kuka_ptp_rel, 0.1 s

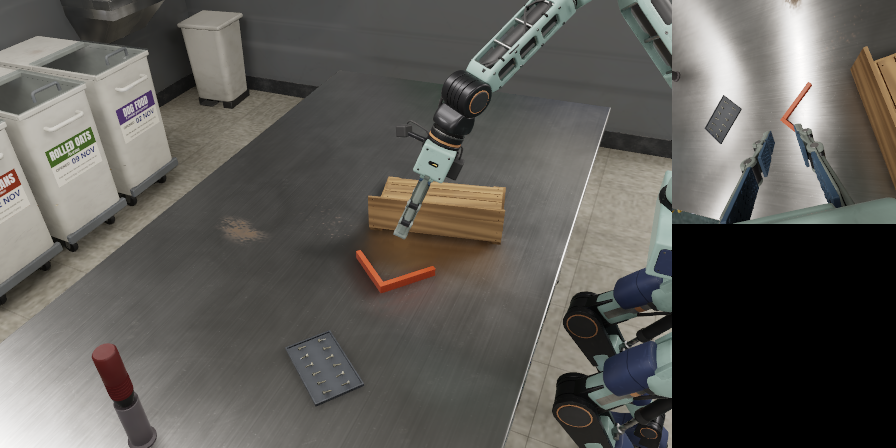R joints 18 38 55 107 -47 33 51, 543 267 160, 29 28 -92, 20 -95 -22, 37. Torso joints 306. Base. Camera 191 1144 859, 41 -69 -59, -88 -46 -6

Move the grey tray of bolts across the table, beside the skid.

PTP_REL {A1 0.21, A2 -0.03, A3 0.11, A4 0.08, A5 0.07, A6 -0.05, A7 -0.12}
SET_base({forward 0.0, left 15.5, turn_left 0.00})
